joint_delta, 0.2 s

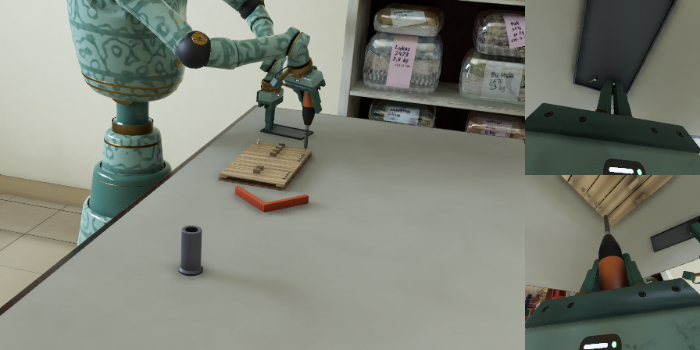R joints 56 11 -60 73 77 -81 11, 552 10 157, 22 40 -89, -87 49 0, 37. L joints 55 45 -94 97 77 -75 -104, 375 236 16, 0 0 -100, -10 -99 0, 6. Torso joints 399. Base. Camera 902 -1881 643, -23 91 -34, 96 27 6

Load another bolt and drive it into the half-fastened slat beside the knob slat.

R500501500502501499502463 L500499500499501500500499
